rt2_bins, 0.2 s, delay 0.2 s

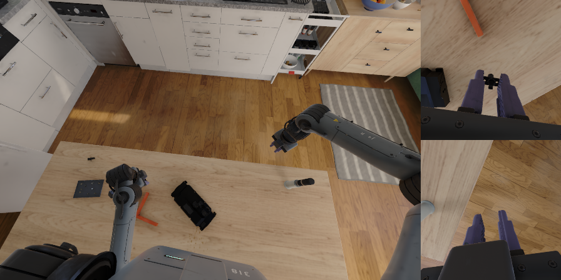R 509 -280 176, 0 0 -100, 77 64 0, 24. L 230 352 128, 0 1 -100, 71 71 1, 23. Base. Head 10 68. Camera 216 10 864, 37 7 -93, 18 -98 0

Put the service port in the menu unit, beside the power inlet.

0 128 128 128 128 128 128 190 122 96 128 130 128 133 255 128 128 128 128 128
